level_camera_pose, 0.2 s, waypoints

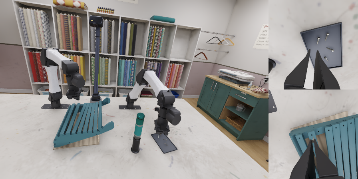R -354 420 768, 6 99 11, 98 -8 16, 6. L 203 507 592, 0 100 -7, 100 -1 -7, 14. Camera 556, 4 37 93, 99 -11 0
R412605442506599511598492516006 L551627398500600493600499493014

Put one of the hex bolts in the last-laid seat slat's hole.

R411606442504599512599494516000 L553627398502600493599497488014
